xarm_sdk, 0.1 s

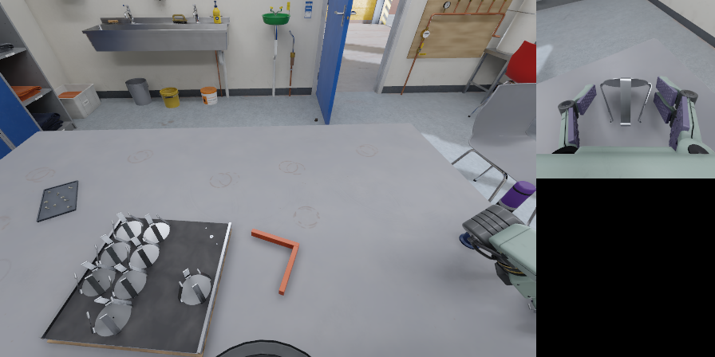R 390 -608 35, -38 -69 -61, -87 49 0, 92. Base. Camera 239 -4 551, 74 -3 -67, -4 -100 0
arm.set_servo_cartesian([390.3, -607.8, 35.2, -179.7, -52.2, -119.3])
arm.set_gripper_position(651)
base.move(0.0, 0.0, 0.0)

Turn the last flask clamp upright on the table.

arm.set_servo_cartesian([390.6, -606.9, 33.1, -179.5, -59.6, -119.4])
base.move(0.0, 0.1, 0.0)
